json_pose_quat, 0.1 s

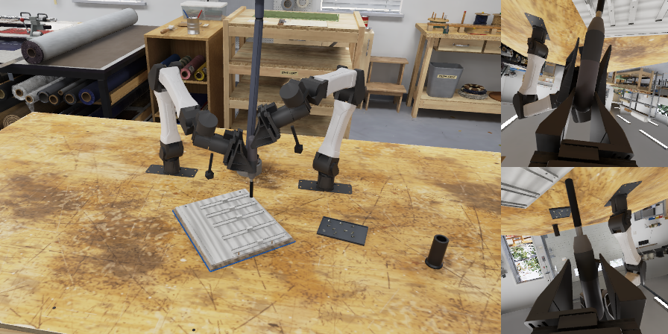R 263 45 170, -14 94 -30, -99 -14 1, 50. L 260 57 251, 12 -87 -47, 99 14 -1, 31. Camera 1373 222 798, -86 -14 -49, -17 99 2
{"right": {"position": [0.263, 0.045, 0.170], "rotation": [0.385, -0.607, 0.532, 0.448], "gripper": 0.050}, "left": {"position": [0.260, 0.057, 0.251], "rotation": [0.388, 0.560, 0.649, -0.339], "gripper": 0.031}}

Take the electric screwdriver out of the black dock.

{"right": {"position": [0.263, 0.052, 0.170]}, "left": {"position": [0.260, 0.058, 0.251], "gripper": 0.026}}
